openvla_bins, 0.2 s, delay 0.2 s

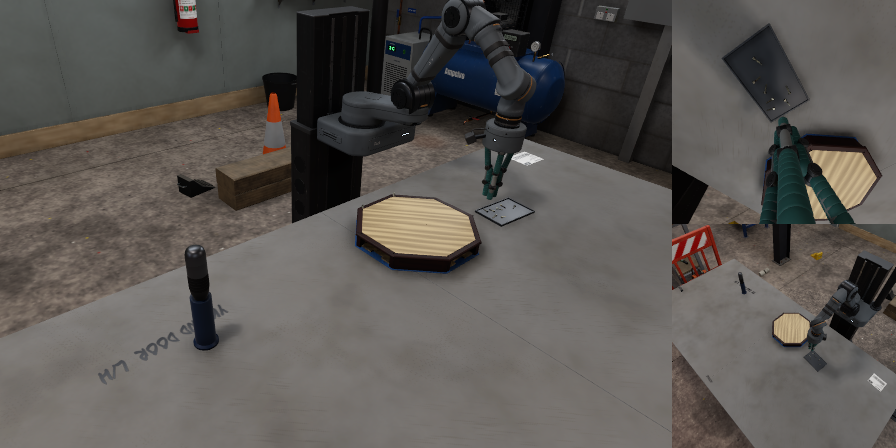R 424 -85 1401, -5 85 52, 72 40 -57, 11. Base. Camera 715, 4 -85 -52

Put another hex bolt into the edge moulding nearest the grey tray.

136 138 135 129 107 115 32 128 128 128
